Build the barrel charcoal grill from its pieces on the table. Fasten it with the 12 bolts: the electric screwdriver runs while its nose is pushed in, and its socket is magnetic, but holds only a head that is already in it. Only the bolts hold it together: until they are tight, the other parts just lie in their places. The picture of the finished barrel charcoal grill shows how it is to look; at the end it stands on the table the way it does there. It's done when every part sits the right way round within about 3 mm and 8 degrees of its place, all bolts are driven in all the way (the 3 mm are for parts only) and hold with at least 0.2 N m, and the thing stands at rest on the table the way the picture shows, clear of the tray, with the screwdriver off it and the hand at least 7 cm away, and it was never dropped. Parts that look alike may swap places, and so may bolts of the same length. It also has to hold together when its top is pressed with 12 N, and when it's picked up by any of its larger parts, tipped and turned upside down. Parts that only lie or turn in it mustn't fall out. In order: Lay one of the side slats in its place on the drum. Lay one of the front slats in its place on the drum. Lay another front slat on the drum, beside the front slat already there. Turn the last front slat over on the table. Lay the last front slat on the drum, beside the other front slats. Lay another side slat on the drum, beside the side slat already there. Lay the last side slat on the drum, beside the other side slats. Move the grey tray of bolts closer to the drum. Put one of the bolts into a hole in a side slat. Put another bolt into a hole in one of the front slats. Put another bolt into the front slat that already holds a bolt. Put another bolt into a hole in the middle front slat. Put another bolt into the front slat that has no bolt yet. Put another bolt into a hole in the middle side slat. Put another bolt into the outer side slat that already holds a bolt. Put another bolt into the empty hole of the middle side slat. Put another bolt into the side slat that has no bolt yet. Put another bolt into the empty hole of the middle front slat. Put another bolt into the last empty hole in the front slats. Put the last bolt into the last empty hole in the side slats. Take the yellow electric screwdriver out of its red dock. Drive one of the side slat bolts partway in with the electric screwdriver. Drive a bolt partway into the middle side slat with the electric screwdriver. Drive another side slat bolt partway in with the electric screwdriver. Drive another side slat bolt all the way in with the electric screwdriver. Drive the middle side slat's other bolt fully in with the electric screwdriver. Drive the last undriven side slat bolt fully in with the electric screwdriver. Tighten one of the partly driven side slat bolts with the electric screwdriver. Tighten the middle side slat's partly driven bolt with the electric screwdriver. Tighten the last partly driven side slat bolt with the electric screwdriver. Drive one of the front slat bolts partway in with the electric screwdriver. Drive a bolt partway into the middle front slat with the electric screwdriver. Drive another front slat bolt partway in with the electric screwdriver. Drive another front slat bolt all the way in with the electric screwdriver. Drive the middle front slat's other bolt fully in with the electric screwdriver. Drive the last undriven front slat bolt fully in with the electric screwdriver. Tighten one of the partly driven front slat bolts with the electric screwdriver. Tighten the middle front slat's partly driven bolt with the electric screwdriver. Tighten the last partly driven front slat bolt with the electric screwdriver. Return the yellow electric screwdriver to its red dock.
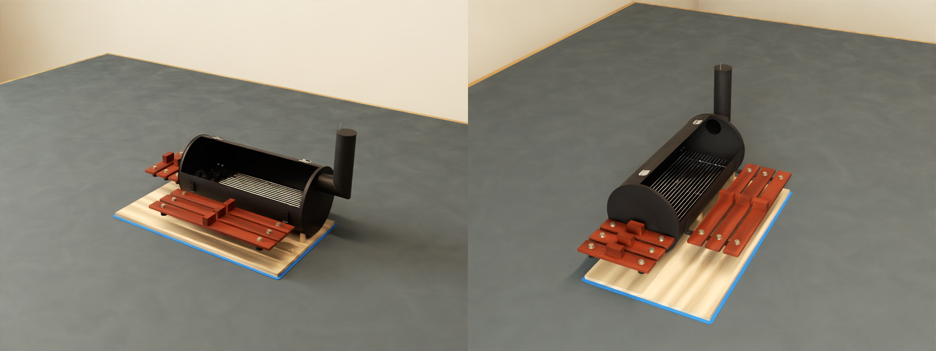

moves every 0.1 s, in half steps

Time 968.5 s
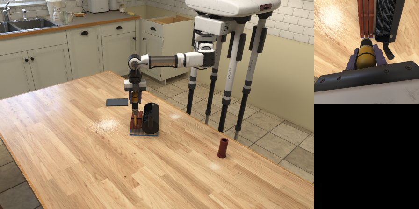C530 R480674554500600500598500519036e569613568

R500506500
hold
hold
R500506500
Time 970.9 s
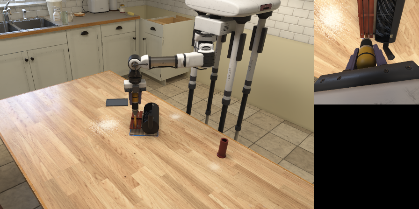C530 R480675554500600500598500519036e569613568

hold
hold
hold
hold
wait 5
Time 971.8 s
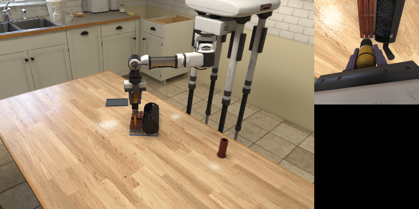C530 R480675554500600500598500519036e569613568

hold
hold
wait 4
R500494500
R500482500
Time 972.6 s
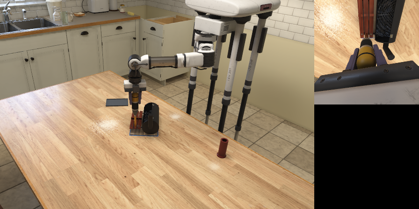C530 R480675554500600500598500519036e569613568

R500480500
R502476500
R514478496
R527482490
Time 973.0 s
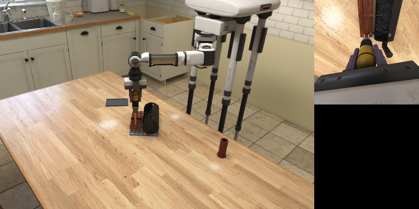C530 R481671554500600500598500519036e570611568

R529494488
R523506491
R512508496
hold
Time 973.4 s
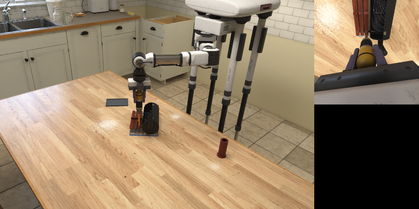C530 R486671552500600500598500519036e575611567

R500498500
hold
hold
hold
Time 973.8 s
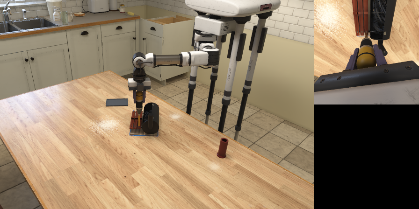C530 R486671552500600500598500519036e574611567

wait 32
R501498506
R499500510
R499502510
R499504506
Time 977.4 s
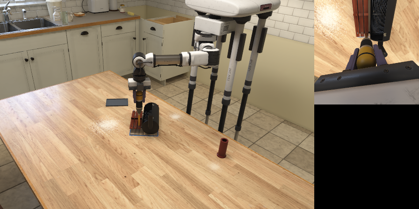C530 R485672553500600500598500519036e575611567

R501504504
R500502502
R500500500
R498500498
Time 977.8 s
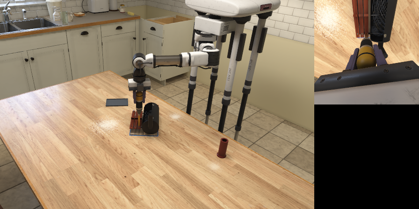C530 R485673554500600500598500519036e575611567

hold
R502500500
hold
R504500501
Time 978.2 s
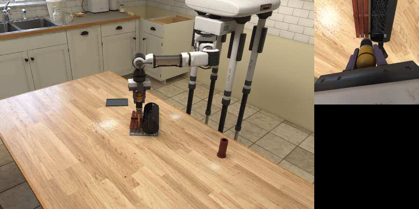C530 R485673554500600500598500519036e575612567

R502500502
R500500502
R498500500
R496498501500498500500
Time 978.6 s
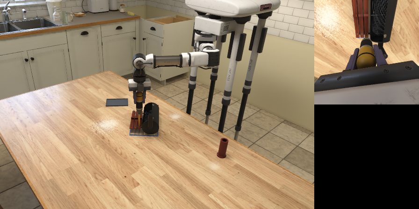C530 R486673554500600500598500519036e575612567

R498496500500484500500
R500496500500470502500
R502498500500464502500
R502498500500462502500
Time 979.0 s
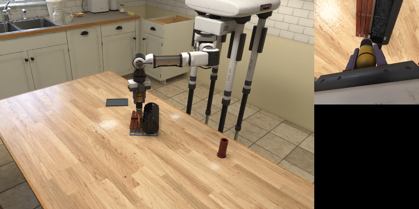C530 R486673554500600500593500536036e575611567

R500498500500460500500
R500498500500460500500
R500498500500462502500
R500498500500462502500
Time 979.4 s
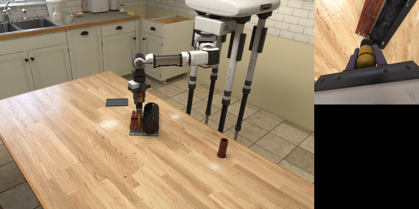C530 R486673554500600500581500559036e575610567

R500498500500462500500
R500498500498462500500
R500498500498462502500
R500498500500462502500
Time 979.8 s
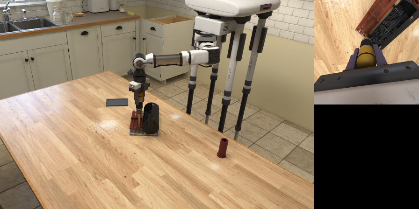C530 R486673554500600500558500581036e575609568

R498498500500462500500
R498498500498462500500
R500498500498462502500
R502498500500462502500
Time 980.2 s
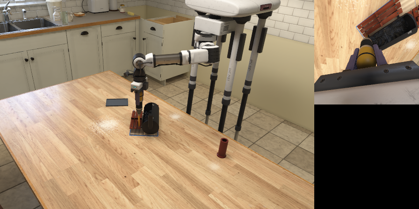C530 R486673554500600500533500594036e575608568

R500498500500476502500
R500496500
hold
R500496500500500500500
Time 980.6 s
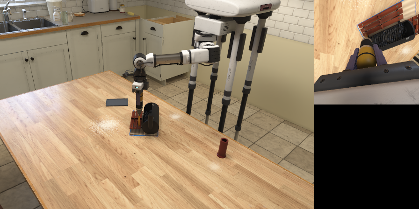C530 R486673554499600500523500597036e575607568

R500498500
R500500500
hold
R500500500
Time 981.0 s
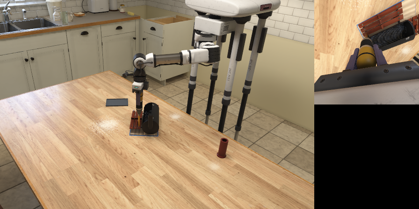C530 R486673554500600500522500597036e575607568

hold
hold
hold
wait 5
R502498500
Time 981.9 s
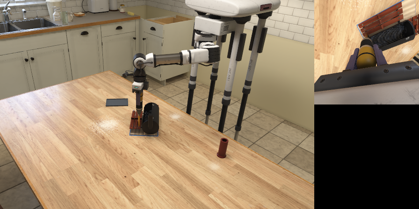C530 R486673554500600500522500597036e575607568

hold
R500498500
hold
R500498498
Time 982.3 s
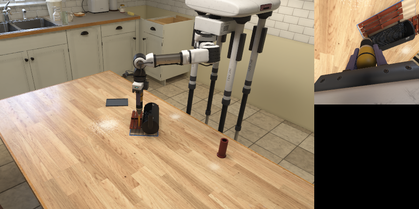C530 R486673554500600500522500597036e575607568

hold
R502498500
R502500502
R503500504
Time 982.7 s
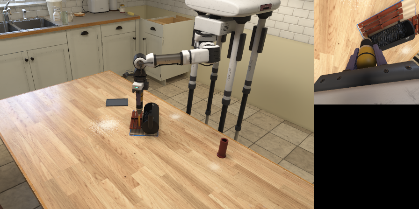C530 R486673554500600500522500597036e575607568

R501498504
hold
R498498502
R496498501
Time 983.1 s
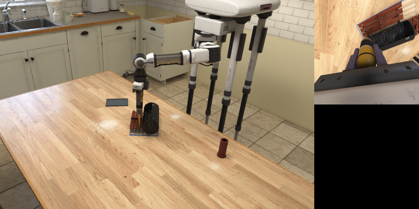C530 R486673554499600500522501597036e575607568

R496498499
hold
R500498498
R502498498
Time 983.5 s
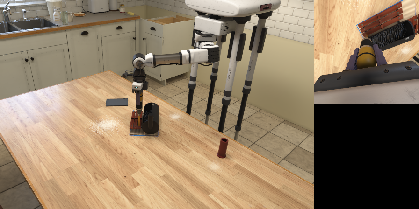C530 R486673554500600500522500597036e574607568

R504498497
hold
R502498502
hold
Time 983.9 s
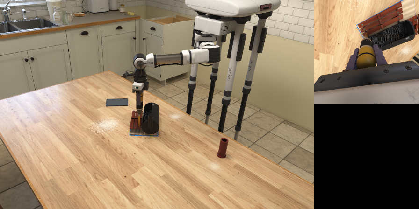C530 R486673554499600500522500597036e575607568

R500498502
hold
R498498500
hold
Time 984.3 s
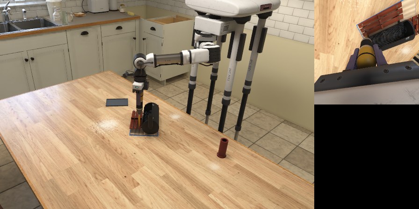C530 R486673554499600500522500597036e575607568

hold
R500500500
hold
hold
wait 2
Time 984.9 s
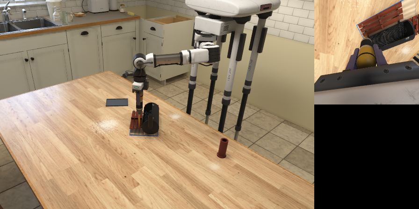C530 R486673554500600500522500597036e575607568

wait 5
R500502500
hold
R500506500
R500508500
hold
R500506500
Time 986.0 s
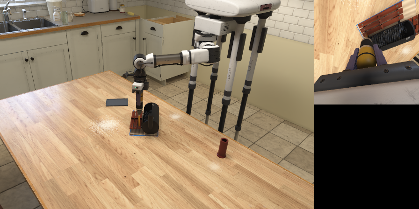C530 R486674554500600500522500597036e575607568

R498508498
hold
R500506498
hold
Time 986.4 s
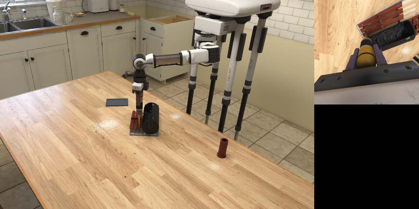C530 R486674554500600500522500597036e575608568

R502506500
hold
R500506502
hold
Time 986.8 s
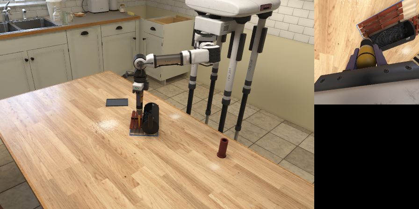C530 R486674554499600500522500597036e575608568

R498506502
hold
R498504500
R498504498
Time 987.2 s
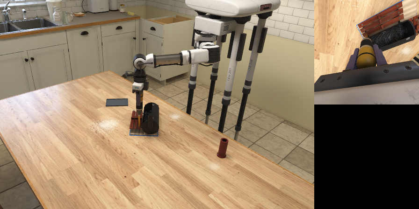C530 R486674554500600500522500597036e575608568

hold
R500506500
hold
hold
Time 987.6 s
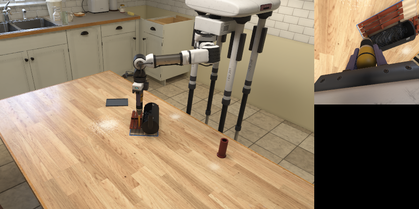C530 R486674554500600500522500597036e575608568

hold
hold
hold
hold
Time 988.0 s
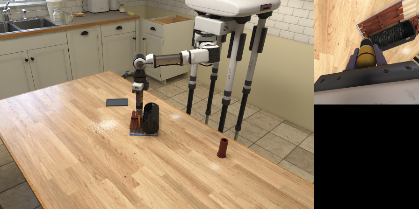C530 R486674554500600500522500597036e575608568

hold
hold
hold
R500502500
R500498500
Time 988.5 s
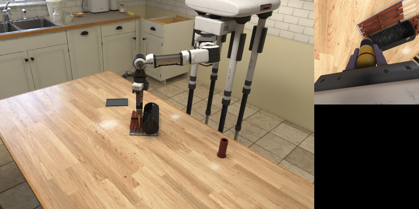C530 R486674554500600500522500597036e575608568

R500496500
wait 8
R500502500
hold
R500506500
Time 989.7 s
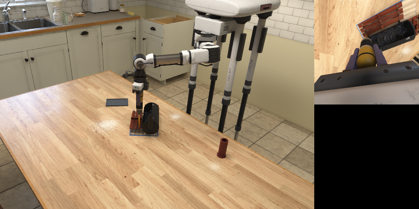C530 R486674554500600500522500597036e575608568

hold
R500508500
hold
hold
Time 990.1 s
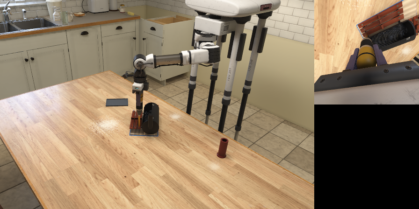C530 R486674554500600500522500597036e575608568

hold
R500506500
hold
hold
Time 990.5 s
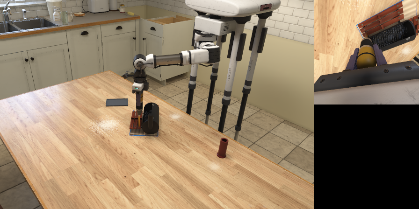C530 R486675554500600500522500597036e575608568

hold
R500506500
hold
hold
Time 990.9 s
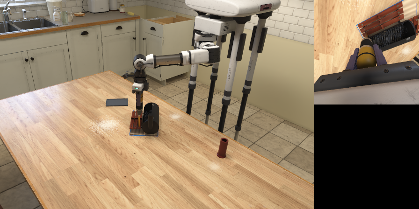C530 R486675554500600500522500597036e575608568

R500508500
hold
hold
hold
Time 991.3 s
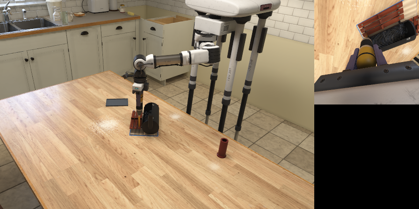C530 R486675554500600500522500597036e575608568

hold
hold
hold
hold
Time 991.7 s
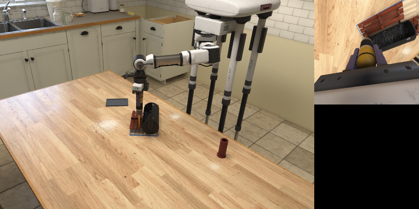C530 R486675554500600500522500597036e575608568

R500508500
hold
R500506500
R500506500500500500500
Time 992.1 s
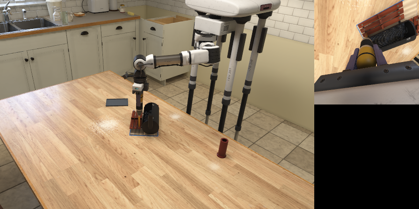C530 R486675554500600500522500597036e575608568

hold
hold
hold
hold
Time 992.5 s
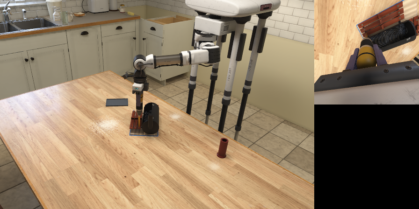C530 R486675554500600500522500598036e575608568

hold
hold
hold
hold
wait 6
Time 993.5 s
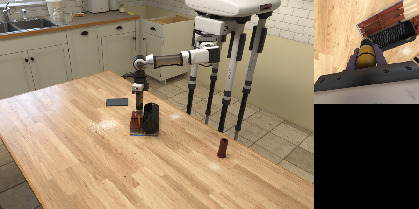C530 R486675554500600500522500598036e575608568

hold
hold
hold
hold
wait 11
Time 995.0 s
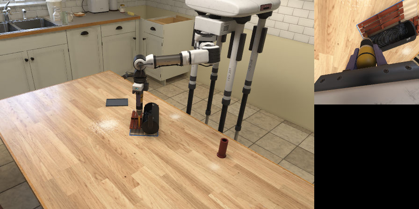C530 R486675554500600500522500598036e575608568

hold
hold
hold
hold
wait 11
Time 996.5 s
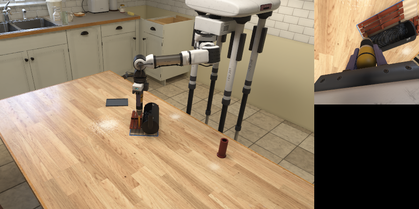C530 R486675554500600500522500598036e575608568

hold
hold
hold
hold
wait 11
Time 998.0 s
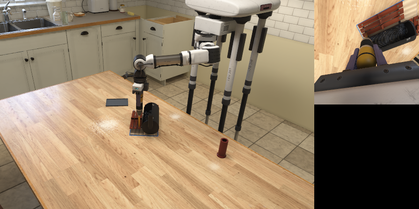C530 R486675554500600500522500598036e575608568

R500504498
R500492498
R500482500
R500480500
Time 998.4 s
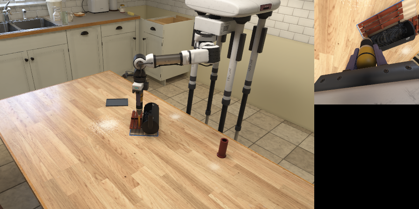C530 R486673554500600500522500598036e575607568

R500472502
R501462506
R500450516
R500446542
